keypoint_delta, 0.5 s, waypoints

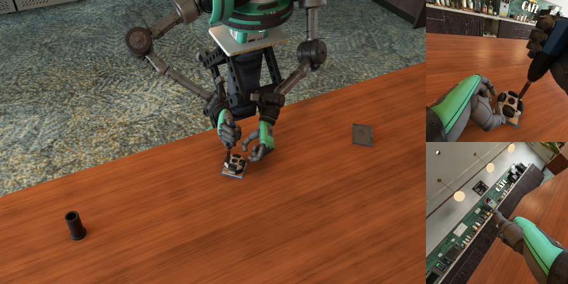R 121 836 888, 81 -5 -58, -59 -9 -81, 0, tips 65 95 80, 22 47 78, 5 45 77, -11 42 75, -30 52 79. L 130 998 944, -66 70 -27, -38 -1 92, 12, tips 17 -27 106, 17 -67 108, 6 -43 74, -10 -40 66, -21 -39 60. Base. Camera 1810, 1 70 71, 100 -2 0

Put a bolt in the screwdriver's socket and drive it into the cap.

R500505500501500499501501499t499501500i500501498m500500497r500501498l500501501 L500500499498501505502501497t500500500i500501500m500500499r500500499l500500500
